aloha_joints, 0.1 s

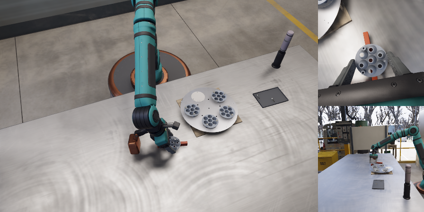R joints -2 16 101 30 68 73, 768 131 26, -5 46 -89, 99 11 1, 74. Base. Camera 1384 87 1046, -63 -1 -78, -2 100 0
[-0.040, 0.281, 1.765, 0.522, 1.185, 1.269, 0.68, 0.000, 0.000, 0.000]

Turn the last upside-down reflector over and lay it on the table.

[-0.018, 0.285, 1.770, 0.595, 1.206, 1.228, 0.65, 0.000, 0.000, 0.000]
